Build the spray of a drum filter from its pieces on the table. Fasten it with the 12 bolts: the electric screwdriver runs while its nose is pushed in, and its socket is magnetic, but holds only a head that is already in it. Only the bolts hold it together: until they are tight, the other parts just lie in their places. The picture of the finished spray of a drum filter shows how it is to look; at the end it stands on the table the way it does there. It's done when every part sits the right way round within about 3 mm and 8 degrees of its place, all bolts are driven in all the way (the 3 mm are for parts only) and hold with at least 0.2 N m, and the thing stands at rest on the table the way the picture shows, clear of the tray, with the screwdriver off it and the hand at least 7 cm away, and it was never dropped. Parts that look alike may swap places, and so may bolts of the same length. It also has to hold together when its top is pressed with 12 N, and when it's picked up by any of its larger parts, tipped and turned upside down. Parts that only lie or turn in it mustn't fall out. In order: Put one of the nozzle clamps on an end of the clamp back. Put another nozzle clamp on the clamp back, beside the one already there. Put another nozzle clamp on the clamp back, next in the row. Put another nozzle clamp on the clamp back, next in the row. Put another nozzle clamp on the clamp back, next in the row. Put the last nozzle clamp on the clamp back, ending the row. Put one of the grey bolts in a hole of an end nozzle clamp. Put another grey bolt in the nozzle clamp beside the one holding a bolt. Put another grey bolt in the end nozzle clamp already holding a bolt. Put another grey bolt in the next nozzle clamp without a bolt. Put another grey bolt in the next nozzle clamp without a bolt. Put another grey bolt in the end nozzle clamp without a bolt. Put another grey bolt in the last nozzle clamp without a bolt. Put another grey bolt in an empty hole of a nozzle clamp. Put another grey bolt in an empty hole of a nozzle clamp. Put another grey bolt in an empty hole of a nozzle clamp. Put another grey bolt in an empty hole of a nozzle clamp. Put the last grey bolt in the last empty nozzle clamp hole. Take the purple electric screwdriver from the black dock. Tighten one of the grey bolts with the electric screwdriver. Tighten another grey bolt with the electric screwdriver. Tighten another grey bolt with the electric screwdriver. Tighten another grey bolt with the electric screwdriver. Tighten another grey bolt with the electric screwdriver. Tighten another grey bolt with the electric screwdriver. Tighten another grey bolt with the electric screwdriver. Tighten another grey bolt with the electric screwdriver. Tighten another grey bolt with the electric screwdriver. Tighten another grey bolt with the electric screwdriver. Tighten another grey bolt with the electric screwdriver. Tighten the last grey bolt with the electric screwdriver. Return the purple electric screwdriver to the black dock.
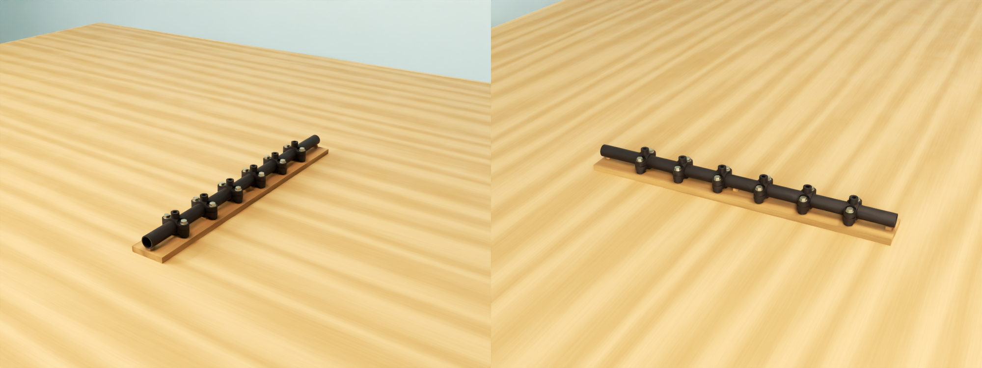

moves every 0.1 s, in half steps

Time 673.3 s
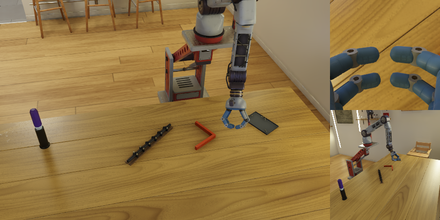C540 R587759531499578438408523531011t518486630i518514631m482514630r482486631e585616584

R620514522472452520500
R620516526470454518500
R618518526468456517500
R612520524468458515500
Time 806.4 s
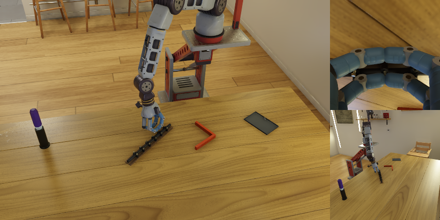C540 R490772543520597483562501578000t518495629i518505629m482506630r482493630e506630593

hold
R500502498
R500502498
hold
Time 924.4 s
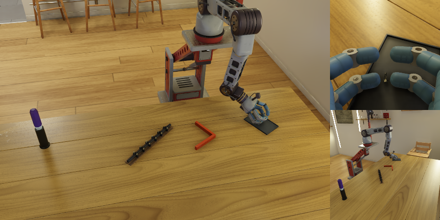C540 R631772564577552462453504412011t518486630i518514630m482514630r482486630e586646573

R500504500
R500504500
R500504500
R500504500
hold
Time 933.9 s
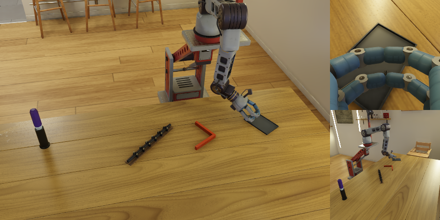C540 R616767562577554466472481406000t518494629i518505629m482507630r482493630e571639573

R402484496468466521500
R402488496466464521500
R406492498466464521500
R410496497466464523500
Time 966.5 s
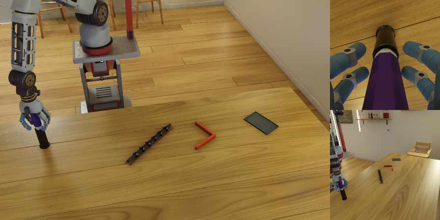C540 R360745521500600500600500495045t518469647i518531647m482530646r482469647e379600564

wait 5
R500500500
Rt500503500i500498500m500498500r500502500
Rt500505500i500495500m500496500r500505500
Rt500505500m500496500
Rt500505500i500495500m500496500r500505500
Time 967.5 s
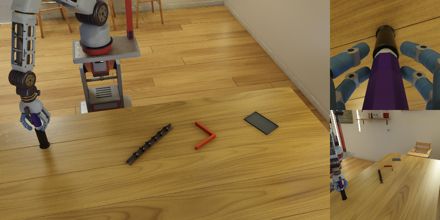C540 R360745521500600500600500495036t518474647i518527647m482527646r482473647e379600564

Rt500505500i500495500m500496500r500505500
Rt500505500i500495500m500496500r500505500
Rt500505500i500495500m500496500r500505500
Rt500505500i500495500m500496500r500505500
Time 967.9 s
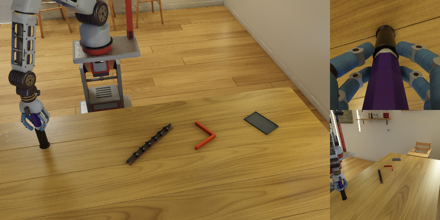C540 R360745521500600500600500495024t518480647i518521647m482522646r482479647e379600564

Rt500505500i500495500m500496500r500505500
Rt500505500i500495500m500496500r500505500
Rt500505500i500495500m500496500r500505500
Rt500505500i500495500m500496500r500505500
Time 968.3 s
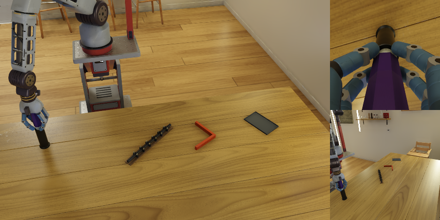C540 R360745521500600500600500495013t518486647i518516647m482518646r482485647e379600564

Rt500505500i500495500m500496500r500505500
Rt500500499i500500499m500496501r500505500
Rt500499499i500500499m500496500r500505500
Rt500503499i500496499m500498499r500502499
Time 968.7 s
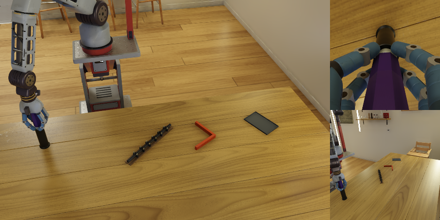C540 R360745521500600500600500495013t519487646i518516647m482515647r482488647e379600564

Rt500515495i500480493m500484493r500517492
Rt500524488i500467483m500471484r500530482
Rt500527484i500461475m500464477r500537475
Rm500467479
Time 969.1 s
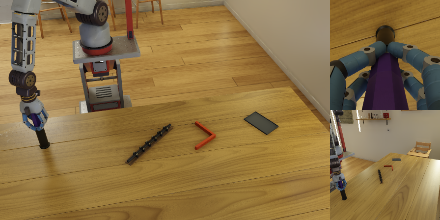C540 R361746521500600500600500495000t520498643i518510646m482509644r482492645e379601564

Rm500468479
Rt498518489
Ri500464476m500468479
hold
hold
Ri500463476
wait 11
R498498500
R498490500
R500480502498500502500t497518489
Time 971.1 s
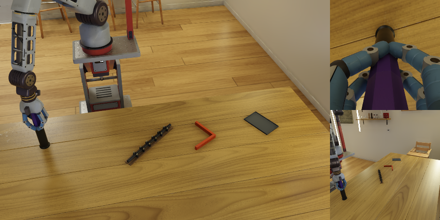C540 R361745521500600500600500495000t521499643i518510646m482508644r482492645e379600564

R500462504496500502500r500535476
R504446506494500502500
R504432508492500504500m500468479r500536476
R506424510492500504500
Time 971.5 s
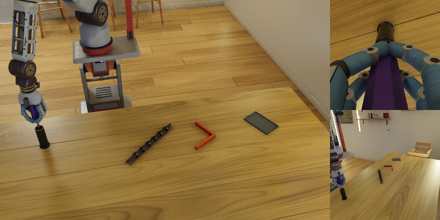C540 R361734522498600495600502495000t521499643i518510646m482508644r482492645e381592570

R506420512492500504500
R510420512492500504500
R522430506492496504500
R538446501496490502500
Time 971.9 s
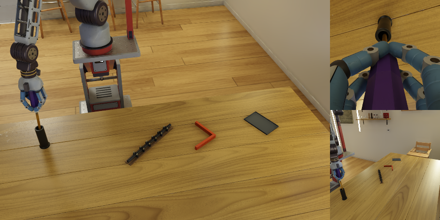C540 R364719524495599489600504496000t521499643i518510646m482508644r482492645e387581581

R560466491500482500500
R578482484502476498500
R594498478504472498500
R603508476506470498500
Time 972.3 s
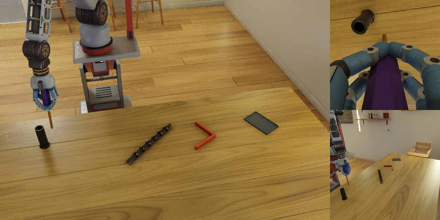C540 R381716521497600490599504513000t521499643i518510646m482508644r482492645e395579583

R609512474508470498500
R609512474506470498500
R609512474506470498500
R609514472506470498500
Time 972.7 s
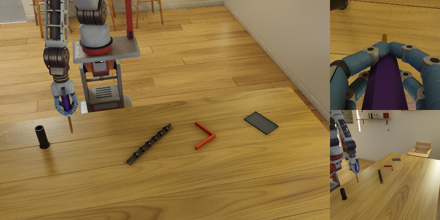C540 R402719515499600495594502534000t521499643i518510646m482508644r482492645e405581577

R611516472506468498500
R611520472504470498500
R609520474504470498500
R609520472502472498500
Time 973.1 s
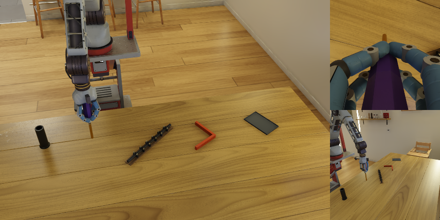C540 R425723510501600498585500553000t521499643i518510646m482508644r482492645e417587571

R609520476502472500500
R610524478502472500500
R610526480502472498500
R608528478502474498500
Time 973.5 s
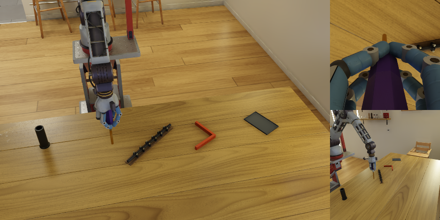C540 R447729506501600500573499568000t521499643i518510646m482508644r482492645e429594566

R598530480500476498500
R588532484500480500500
R566532489500484498500
R546530493500490498500
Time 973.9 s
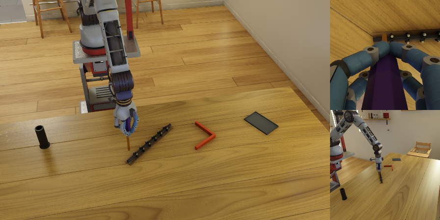C540 R463736503501600501563499577000t521499643i518510646m482508644r482492645e440602562

R522522496500494498500
R510514498
hold
hold
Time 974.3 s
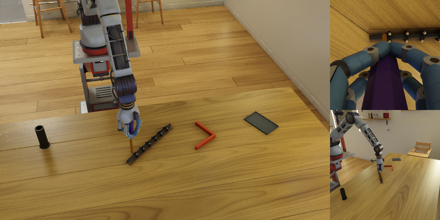C540 R465738502501600501562498579000t521499643i518510646m482508644r482492645e442605560

hold
R500498500
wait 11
R502498502
R504498506
R506500510
R506500510
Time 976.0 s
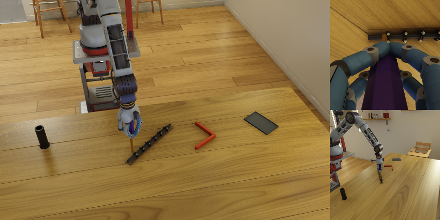C540 R466738503502600501562498578000t521499643i518510646m482508644r482492645e442605561

R506500510
R506498510
R504500508
R502502504
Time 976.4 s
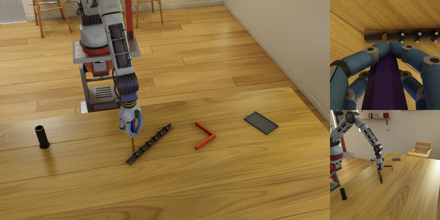C540 R467739505501600501562498579000t521499643i518510646m482507644r482492645e443604561

R502504500
hold
hold
R500500500
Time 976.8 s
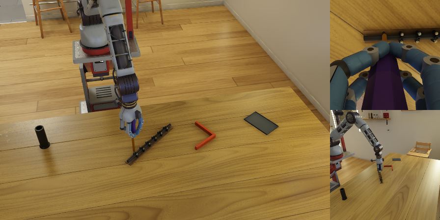C540 R467739505501600501562498579000t521499643i518510646m482507644r482492645e444605561

R500502500
R500502500
R500500500
R500500500
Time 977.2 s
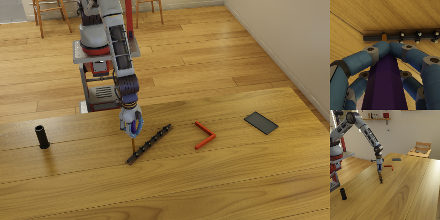C540 R467740505502600501562498579000t521499643i518510646m482507644r482492645e444605561

R498502500
R500498500
hold
hold
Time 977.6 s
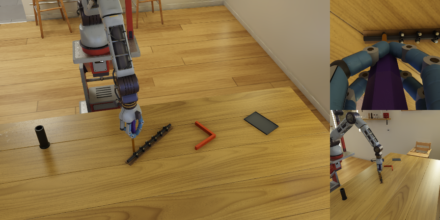C540 R467740505501600501562498579000t521499643i518510646m482507644r482492645e444605561

hold
hold
hold
hold
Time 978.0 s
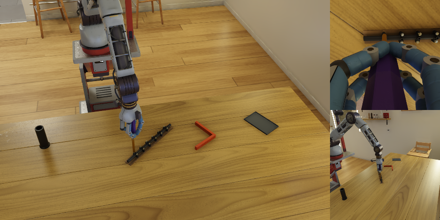C540 R467740505501600501562498579000t521499643i518510646m482507644r482492645e444605561

hold
hold
hold
hold
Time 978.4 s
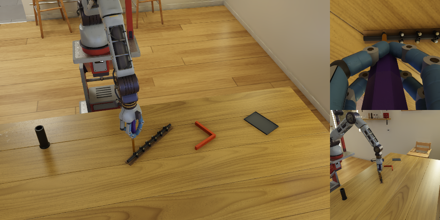C540 R467740505501600501562498579000t521499643i518510646m482507644r482492645e444605561

hold
hold
hold
hold
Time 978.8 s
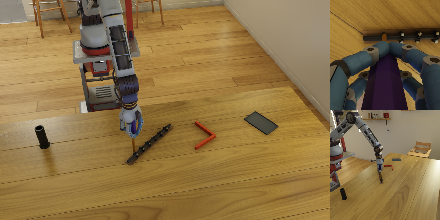C540 R467740505501600501562498579000t521499643i518510646m482507644r482492645e444605561

hold
R500500502
hold
R498502502
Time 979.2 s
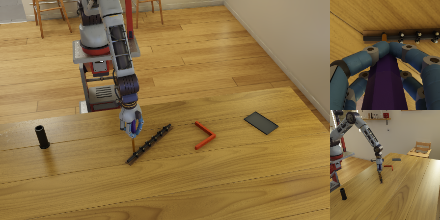C540 R467740506501600501562498579000t521499643i518510646m482507644r482492645e444605561

hold
R496500500
R496500498
hold
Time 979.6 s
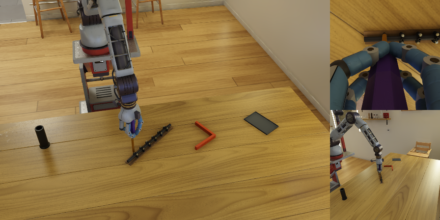C540 R467740505502600501562498578000t521499643i518510646m482507644r482492645e443605561

R500500498
R502500498
R504498498
hold
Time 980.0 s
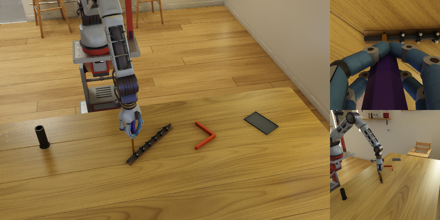C540 R467740505502600501562498579000t521499643i518510646m482507644r482492645e443605561

R502500502
hold
R498498502
R498498500
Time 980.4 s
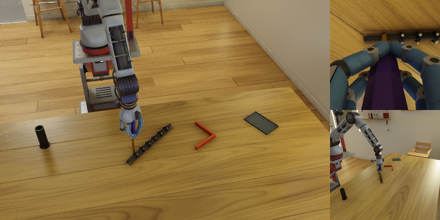C540 R467740505501600501562498579000t521499643i518510646m482507644r482492645e444605561

R498498500
hold
hold
hold
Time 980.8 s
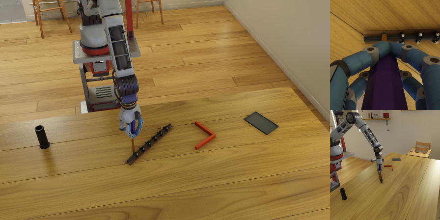C540 R467740505502600501562498579000t521499643i518510646m482507644r482492645e443605561

hold
hold
hold
hold
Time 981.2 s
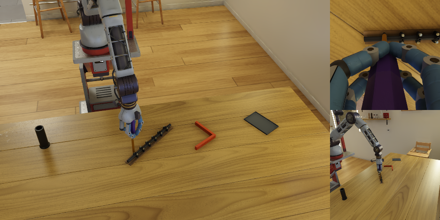C540 R467740505502600501562498579000t521499643i518510646m482507644r482492645e443605561

hold
hold
hold
hold
